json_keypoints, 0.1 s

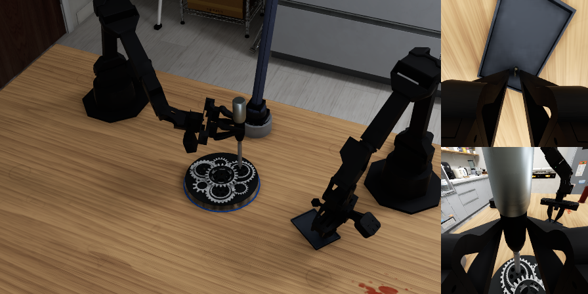R 220 39 193, -31 93 -18, 95 32 0, 29. L 326 328 16, -2 -9 -100, -96 28 0, 14. Camera 1323 502 1231, -66 -31 -68, -41 91 -1
{"right": {"points": [257.6, -72.4, 214.7, 196.6, 31.6, 192.7, 243.5, 47.3, 192.8]}, "left": {"points": [328.9, 339.8, 135.0, 309.6, 333.2, 15.6, 342.6, 323.7, 15.7]}}

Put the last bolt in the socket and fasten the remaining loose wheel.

{"right": {"points": [257.7, -72.5, 214.7, 198.9, 32.2, 192.7, 241.4, 46.5, 192.8]}, "left": {"points": [328.7, 339.4, 135.1, 316.9, 330.5, 15.6, 336.2, 325.1, 15.8]}}
